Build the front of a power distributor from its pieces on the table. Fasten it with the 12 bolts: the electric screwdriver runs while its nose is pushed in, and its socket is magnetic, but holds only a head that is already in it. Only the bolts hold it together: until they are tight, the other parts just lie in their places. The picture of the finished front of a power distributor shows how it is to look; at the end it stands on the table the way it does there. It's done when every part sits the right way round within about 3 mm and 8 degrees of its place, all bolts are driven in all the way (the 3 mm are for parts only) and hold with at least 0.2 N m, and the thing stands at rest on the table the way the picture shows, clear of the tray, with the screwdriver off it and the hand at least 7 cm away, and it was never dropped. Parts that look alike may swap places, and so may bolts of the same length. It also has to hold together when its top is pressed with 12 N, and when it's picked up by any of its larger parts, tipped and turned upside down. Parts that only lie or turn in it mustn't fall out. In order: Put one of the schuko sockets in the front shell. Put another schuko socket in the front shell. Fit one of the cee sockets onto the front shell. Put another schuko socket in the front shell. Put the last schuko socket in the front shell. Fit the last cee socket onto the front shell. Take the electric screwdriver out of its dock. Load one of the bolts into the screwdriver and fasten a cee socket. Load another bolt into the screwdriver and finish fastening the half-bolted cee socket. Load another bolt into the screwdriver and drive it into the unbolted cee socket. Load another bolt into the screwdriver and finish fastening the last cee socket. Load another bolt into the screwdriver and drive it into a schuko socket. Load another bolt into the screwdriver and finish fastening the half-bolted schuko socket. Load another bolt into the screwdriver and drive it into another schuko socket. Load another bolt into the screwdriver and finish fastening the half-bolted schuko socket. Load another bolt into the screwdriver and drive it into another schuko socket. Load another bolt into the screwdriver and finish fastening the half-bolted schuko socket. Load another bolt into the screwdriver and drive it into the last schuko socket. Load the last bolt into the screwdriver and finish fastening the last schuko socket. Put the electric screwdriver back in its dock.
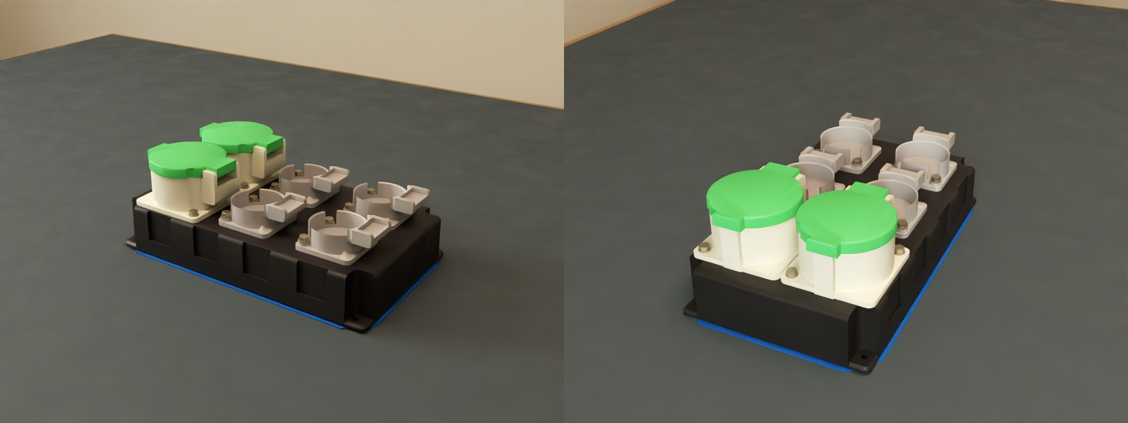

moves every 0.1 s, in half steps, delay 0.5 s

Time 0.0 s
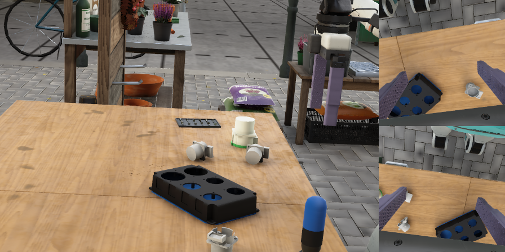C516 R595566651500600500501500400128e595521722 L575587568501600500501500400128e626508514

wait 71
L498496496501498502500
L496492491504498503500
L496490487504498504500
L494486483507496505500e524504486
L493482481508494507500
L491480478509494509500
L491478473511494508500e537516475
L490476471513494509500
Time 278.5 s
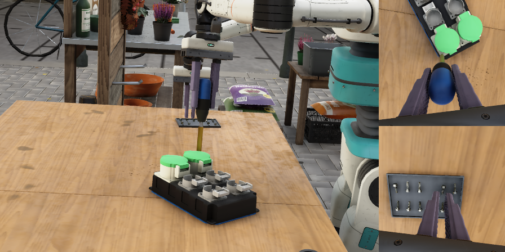C516 R510649782500600503400501496011e579557794 L515606649498598478405492470036e548536595

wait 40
R500504500 L502500499
R500510500500502500500 L500500496
R500516500500504500500 L498502496
R500520500500504500500 L499502498
R500520500500504500500 L500502500
R500518500 L500502500
R500512500 L500502500
R501506502500500500489 L501500502
hold
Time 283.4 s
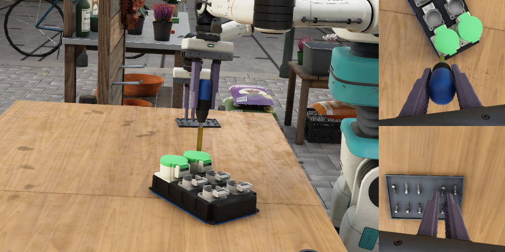C516 R510651782501600503400501498011e579558793 L514607648498598479405492470036e548537595

L502498504
hold
L500498500504502500500
L499498489513502498500
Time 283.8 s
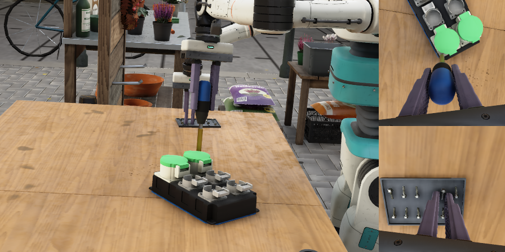C516 R510654781501600503400501499011e578560791 L514607648498598479405492470036e548537595

L497496477521500497500
L497496472523500497500
L496498473523500497500
L497500481514500497500
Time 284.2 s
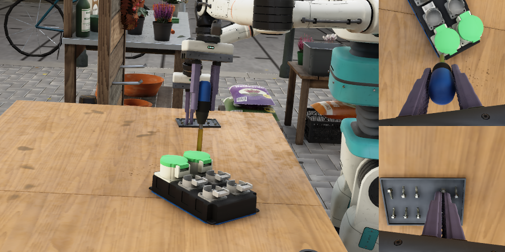C516 R510654782501600503400501499003e578560792 L515608649498598478405491470036e548537595

hold
hold
hold
hold
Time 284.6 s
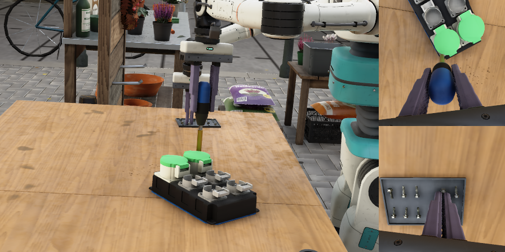C516 R510654782501600503400501499003e578560791 L514607644499600491405496470036e552538585

hold
hold
L500502500502500499500
L502510499
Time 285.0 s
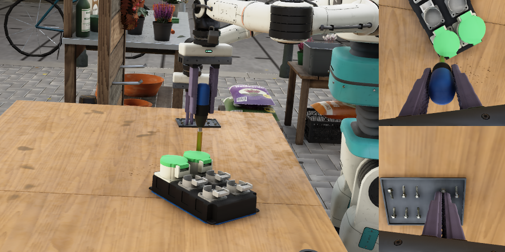C516 R510654782501600503400501499003e578560792 L514608642500600497405499470036e555539581

L502514499
L504514500
hold
L503510501
hold
